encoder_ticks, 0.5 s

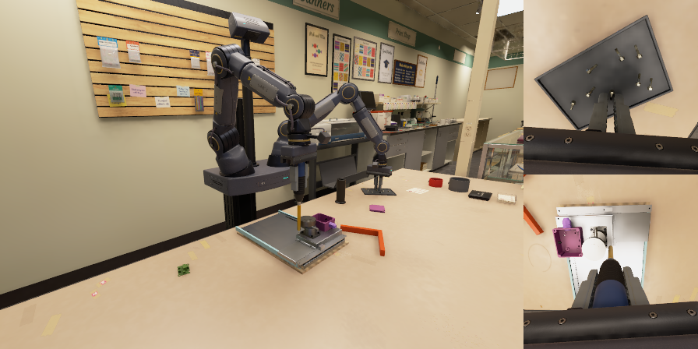R joints -8 36 -6 87 -19 59 8, 521 -205 963, 0 0 -100, 10 -99 0, 32. L joints 28 46 -19 89 -7 33 64, 414 502 776, -1 3 -100, -99 -14 1, 8. Torso joints 527. Base. Camera 990 -696 1163, -78 58 -24, 61 79 -4
1953,2457,1976,3040,1834,2722,2133,32,2367,2571,1837,3057,1965,2421,2780,8,527,0,0,2048

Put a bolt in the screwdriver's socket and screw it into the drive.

1953,2459,1974,3047,1833,2713,2137,22,2369,2573,1838,3056,1965,2420,2779,9,527,0,0,2048
